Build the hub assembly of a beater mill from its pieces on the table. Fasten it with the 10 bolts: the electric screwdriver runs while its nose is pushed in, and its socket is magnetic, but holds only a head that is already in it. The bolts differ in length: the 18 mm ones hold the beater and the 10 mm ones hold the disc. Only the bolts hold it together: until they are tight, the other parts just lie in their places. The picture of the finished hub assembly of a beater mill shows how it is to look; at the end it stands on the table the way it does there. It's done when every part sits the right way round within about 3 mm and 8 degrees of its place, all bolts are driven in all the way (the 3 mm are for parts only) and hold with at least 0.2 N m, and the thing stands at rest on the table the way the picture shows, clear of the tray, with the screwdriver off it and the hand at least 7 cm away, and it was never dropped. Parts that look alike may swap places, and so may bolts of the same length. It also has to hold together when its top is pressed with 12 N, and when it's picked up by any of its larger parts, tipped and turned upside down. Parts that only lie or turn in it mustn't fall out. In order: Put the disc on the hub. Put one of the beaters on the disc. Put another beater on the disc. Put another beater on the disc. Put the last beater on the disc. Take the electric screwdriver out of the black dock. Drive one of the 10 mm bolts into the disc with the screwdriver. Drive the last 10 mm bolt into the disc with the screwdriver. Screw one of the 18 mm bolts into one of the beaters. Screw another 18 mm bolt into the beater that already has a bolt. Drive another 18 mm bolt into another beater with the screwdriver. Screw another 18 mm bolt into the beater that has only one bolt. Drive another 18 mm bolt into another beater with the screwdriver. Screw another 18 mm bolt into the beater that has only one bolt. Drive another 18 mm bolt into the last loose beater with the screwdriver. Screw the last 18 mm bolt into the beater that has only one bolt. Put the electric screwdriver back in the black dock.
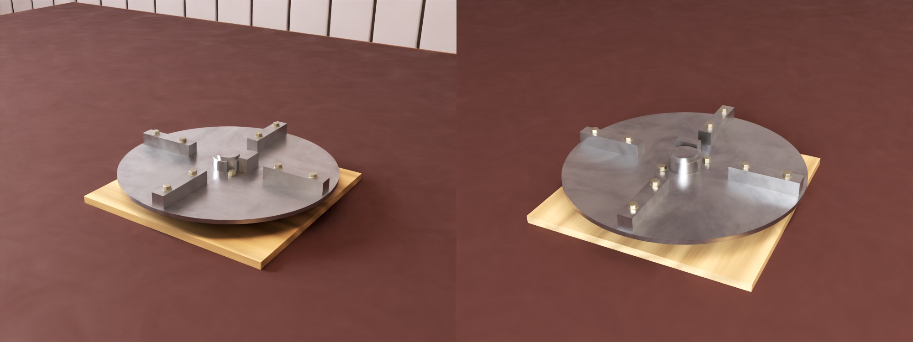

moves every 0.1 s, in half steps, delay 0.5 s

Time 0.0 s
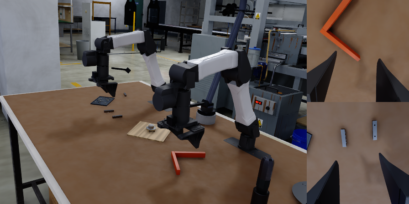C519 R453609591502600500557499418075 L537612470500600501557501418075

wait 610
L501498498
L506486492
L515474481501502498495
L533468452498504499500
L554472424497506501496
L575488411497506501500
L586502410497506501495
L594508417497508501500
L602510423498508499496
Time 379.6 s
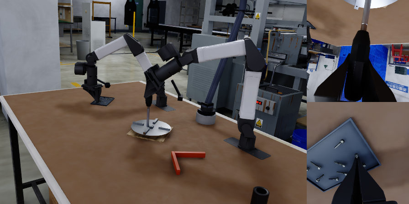C519 R430635633502600500449501414002 L497589547419555521475500403028

L494484499
hold
hold
hold
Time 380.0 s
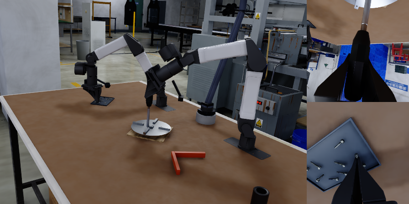C519 R430635633502600500449501414002 L498589547419554521475500403028

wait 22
L494490499499498506500
L494498499497500505500
L501512498496500498500
L517530498497500489500
L531556494495498479500
L545584488492498468500
L555602486488500462500
L561612483487500457500
L562616481486500454500
L564618482
L566618483
L566618478
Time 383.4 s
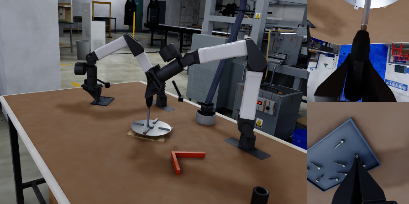C519 R430635633502600500449501414002 L498591547419555522475501403028

L566618478
L566620483485500451500
hold
hold
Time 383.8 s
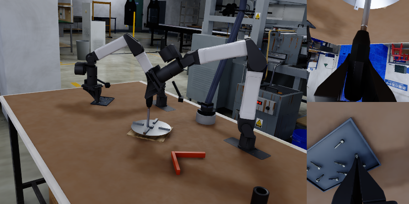C519 R430635633502600500449501414002 L498591547419555522475501403028

L543580487488500467500
L515518497495498488500
L504492500498498499500
L502496501
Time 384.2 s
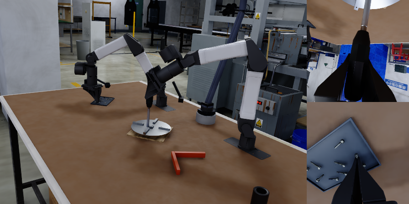C519 R430635633502600500449501414002 L498591547419555522475501403028

L502496501
hold
hold
hold
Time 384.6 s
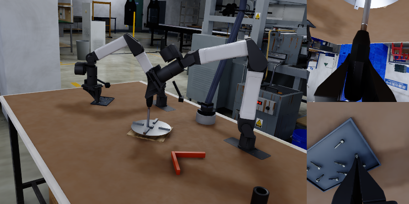C519 R430635633502600500449501414002 L498590547418554521475500403028

hold
hold
L504498502
hold
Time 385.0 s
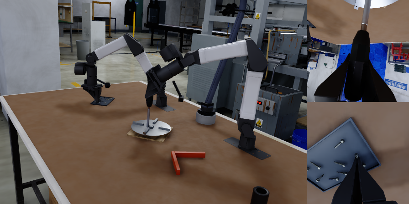C519 R430635633502600500449501414002 L498590547419554521475500403028

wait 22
R506508497500498496500 L510512498499500493500
R498478495500500500500 L525552491493502478500
R496448486496500503500 L542588484491502466500
R497422471492500502500 L558618481488502455500
R507416449484500500500 L569638478485500447500
R525430423475500496500 L571642477485500447500
R539454401468500492500 L572640475484500446500
R541474386464500487500
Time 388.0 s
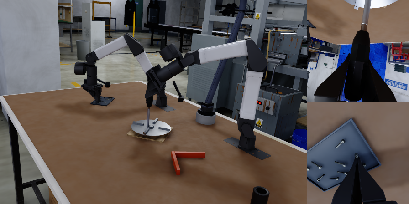C519 R431633632503600499449501414002 L498590547419554521475500403028

R548486380463502485500
R559486382463502480500
R567482384465502477500 L572636475
R571478388466502475500
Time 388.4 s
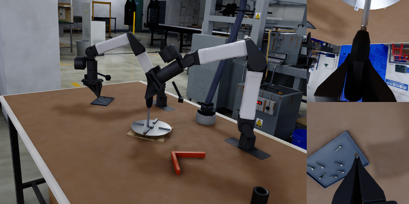C519 R434623622507599487449492414002 L498592547419555521475500403028

R571474393465502472500
R573470396466502470500
R577464398467502469500
R581460398467502464500
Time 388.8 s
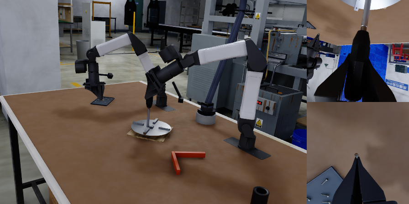C519 R442622602517593466447480418002 L498592547419555521475500403028

R585456405469502461500
R587448413468502458500
R583444424472502458500
R576442438479502464500
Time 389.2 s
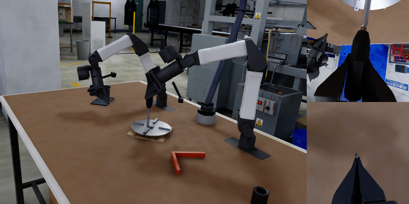C519 R454618584532580449442474423002 L498592547419555521475500403028

R562444456485502474500
R545452472490500485500
R527464483
R516478491
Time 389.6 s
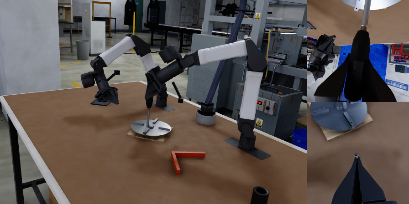C519 R468611569548560436435476428002 L498592547419555521475500403028

hold
hold
hold
hold
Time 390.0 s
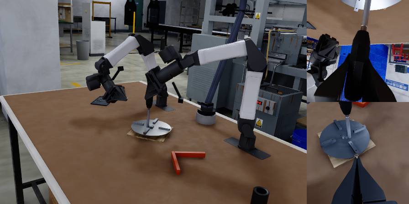C519 R476604563554550432432479430002 L498592547419555521475501403028

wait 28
L565618476485502451500
L535562480492502473500
L506500485497502496500
L482444491502500517500
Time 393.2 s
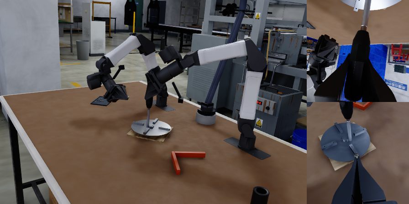C519 R476603563555550433432480430002 L498592547419555521475501403028

L464396495504500534500
L459362501508500545500
L457340504509500550500
L463350505510500546500
L468374508507500538500
L484438512505500516500
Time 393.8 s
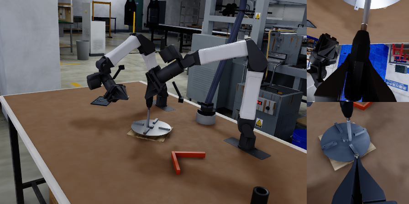C519 R476603563555550433432480430002 L497590546418554522475501403028

L495478513502500501500
L494456511501500498500
L487412511502502510500
L477368522510512537500
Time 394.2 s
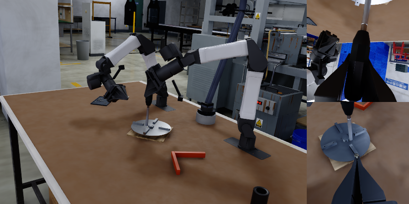C519 R476603563555550433432480430002 L496584546416549523474501403028

L476352537514522562500
L485344544518532577500
L495344543518534585500
L502372544516532576500
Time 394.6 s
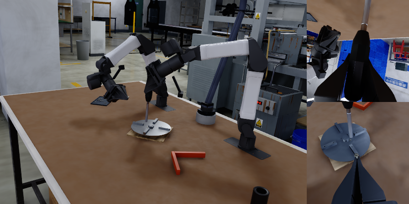C519 R476603563555550433432480430002 L497583547418553522474501403028

L500406538512524563500
L491446525
L487470511505504525500
L489470508
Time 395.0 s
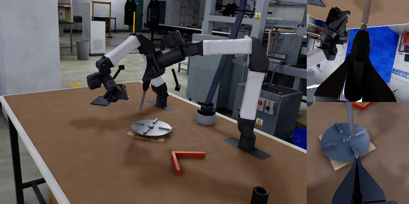C519 R476603563555550433432480430002 L494567552412530535463499407028

hold
hold
hold
hold
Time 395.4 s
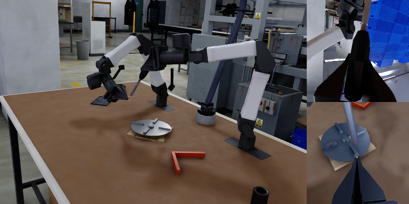C519 R476603563555550433432480430002 L493560557412508547453494412028

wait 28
R506492497496500498500
R506494492491498491500 L494460506
R507496488483494482500
R504500484479494475500
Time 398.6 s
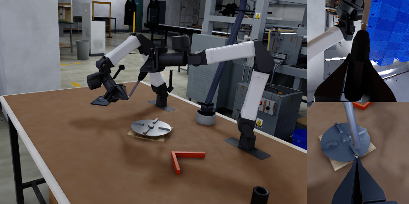C519 R477603563555550433432480430002 L493561557412507547453494412028

R500504484481496476500
hold
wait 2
R498498495496500498500
hold
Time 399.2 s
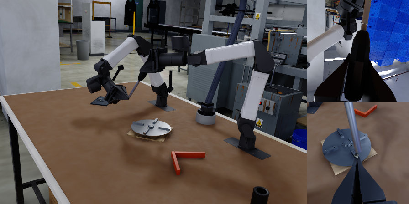C519 R477603561561538430432480430002 L493562558412507547453494412028

hold
hold
hold
hold
hold
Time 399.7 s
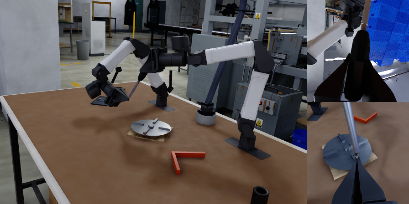C519 R477603561562533429431480430002 L493562558412507547453494412028

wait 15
R498498495
R498496495499500497500
R500492496 L495460504
R505486496501500498500 L496466503502500513500
R507482495 L499468502503500511500
hold
R505480496497500501500 L498464504
R506478492495502502500 L500458504504502514500
R507478490 L499452506505502516500
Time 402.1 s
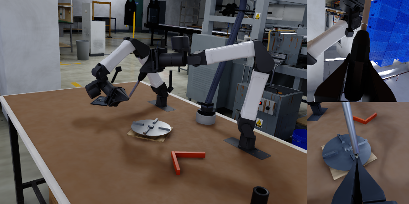C519 R477602560562533429431480430002 L493562557412507547453494412028

R510480490496500500500 L500448509506504519500
R511482492 L499446511
hold
R513484493499500502500 L499448511
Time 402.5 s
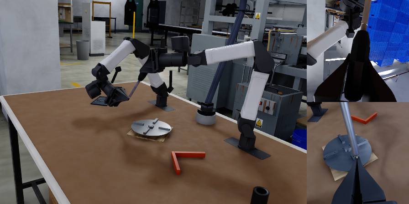C519 R477602560562534429431482430002 L493562557412508547453495412028

R514484494505500507500 L499452511
R514482494511500513500 L497460510504504514500
R514478494511502513500 L498476508502504508500
R514474496509502509500 L497484505503502504500
R514472496503502504500 L496484507
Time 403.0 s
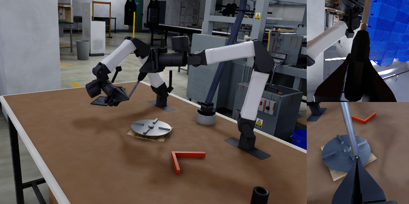C519 R477602559561534429431480431002 L493562557412507547453494412028

R514472494497500501500
hold
hold
hold
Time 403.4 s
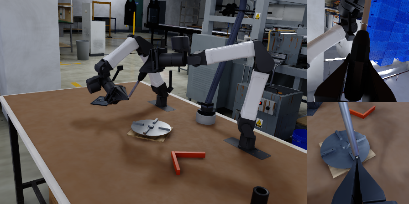C519 R477602560557545431431481430002 L493562557412508546453494412028

hold
hold
hold
hold
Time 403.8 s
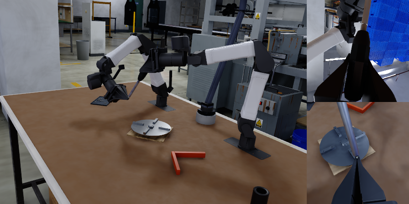C519 R477602560555548432431481430002 L493562557412508547453494412028

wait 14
L496486507
R518460492489500494500 L497510505500502496500
R520442488485500490500 L499542502496500486500
R525424486480498487500 L501576503494500477500
R530408482475498482500 L505610503491500466500
R533402481474500481500 L505616503490502463500
R531404480473500483500 L504610505491502466500
R522424484477500488500 L502572505495502479500
R512456490487500491500 L496524503498500495500
R506470494492500494500 L496498503501500503500
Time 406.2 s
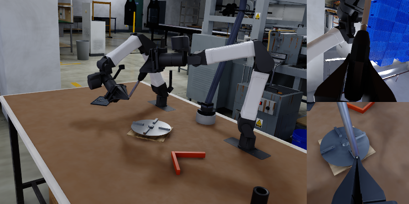C519 R478601560556548432431481430002 L493563557412508547453495412028

R505476496494500494500 L497484501501500507500
R505478496 L497480501502500508500
hold
hold
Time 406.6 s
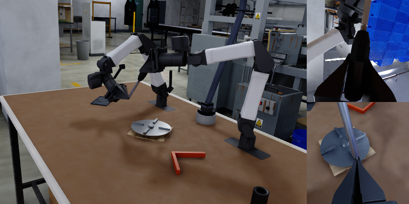C519 R478602559555548432432480430001 L493562557412508547453494412028

hold
hold
hold
hold
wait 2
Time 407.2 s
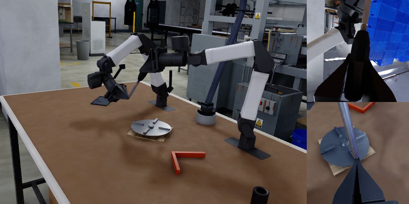C519 R478602560555549433432480430000 L493562557412508546453494412028

hold
hold
hold
hold
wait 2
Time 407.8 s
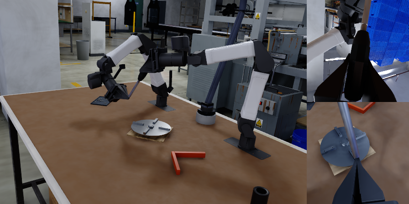C519 R478602560556549433432480430000 L493562557412508546453494412028

hold
hold
hold
hold
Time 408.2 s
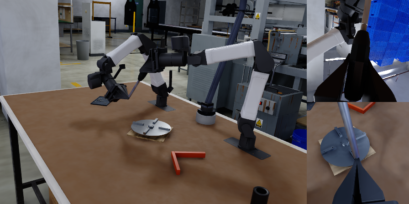C519 R478602560556549433432480430000 L493562557412508546453494412028

hold
hold
hold
hold
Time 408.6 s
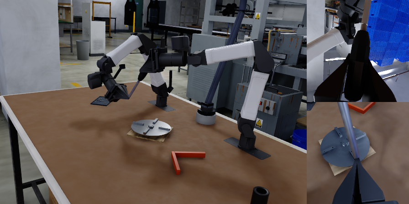C519 R478601560556548433432481430000 L493562557412508547453494412028

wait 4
R503480495495500497514
R500486496496500498510 L497470501502500513500
R497494496497500501500 L496452498504500518500
R487502507499500502500 L496446498505500521500
R472508519501500503500 L497446501
